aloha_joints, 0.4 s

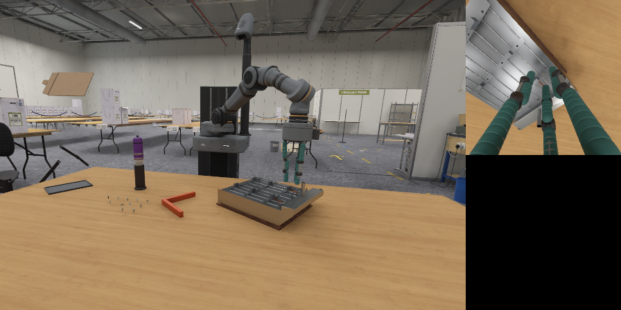R joints -37 -10 47 68 -23 75 -32, 508 428 858, 3 -1 -100, -86 52 -3, 34. Torso joints 676. Base. Camera 1297 353 1086, -97 -18 -19, -19 98 2
[-0.651, -0.168, 0.824, 1.195, -0.400, 1.307, -0.565, 0.27, 0.676, 0.000, 0.000, 0.000]

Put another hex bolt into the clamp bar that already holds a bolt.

[-0.645, -0.168, 0.800, 1.194, -0.410, 1.336, -0.587, 0.27, 0.676, 0.000, 0.000, 0.000]
